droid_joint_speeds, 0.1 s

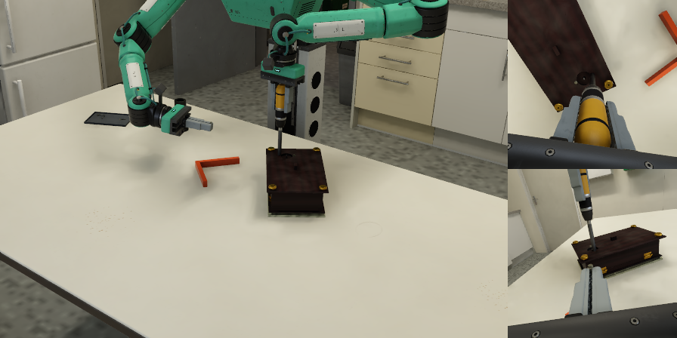R joints 52 12 -80 62 -30 58 -105, 549 146 141, -34 94 -9, 94 34 0, 2. L joints 72 69 -82 120 80 -85 51, 475 344 226, 1 0 -100, 0 -100 0, 30. Torso joints 715. Base. Camera 1822 1258 860, -71 -53 -45, -60 80 1

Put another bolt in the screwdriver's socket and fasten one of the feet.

[0.00, 0.00, 0.00, 0.00, 0.00, 0.00, 0.00, 1.00, 0.00, 0.00, 0.00, 0.00, 0.00, 0.00, 0.00, 0.82, 0.000, 0.000, 0.000, 0.00]
